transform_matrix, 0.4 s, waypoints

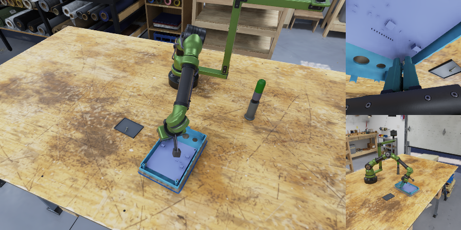R 440 82 807, -32 -32 -89, 68 -74 2, 8. Camera 924 304 1481, -65 -26 -72, -36 93 -2
matrix: 0.664 0.677 -0.319 0.440 0.595 -0.736 -0.323 0.082 -0.454 0.025 -0.891 0.807; gripper: 0.008

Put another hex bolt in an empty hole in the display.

matrix: 0.664 0.677 -0.319 0.440 0.595 -0.736 -0.323 0.081 -0.453 0.024 -0.891 0.806; gripper: 0.006
